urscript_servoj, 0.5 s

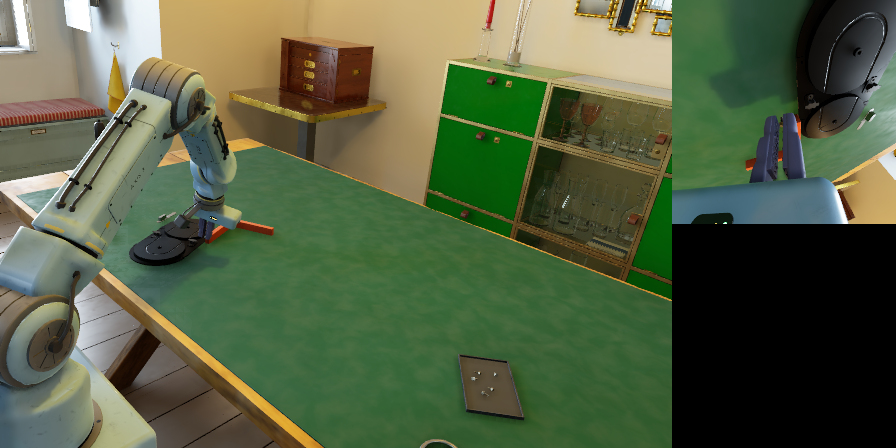R joints -21 48 15 89 -8 40 -13, 565 337 64, 3 27 -96, -51 83 22, 6. Torso joints 453. Base. Camera -88 -647 640, 69 60 -42, 68 -73 8
servoj([-0.3579, 0.8291, 0.2601, 1.5592, -0.1325, 0.6987, -0.2317])
rq_move(234)
set_torso([0.453])
set_base([0.000, 0.000, 0.0000])

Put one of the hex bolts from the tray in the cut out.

servoj([-0.4654, 0.8839, 0.2235, 1.5396, -0.0817, 0.5530, -0.0839])
rq_move(255)
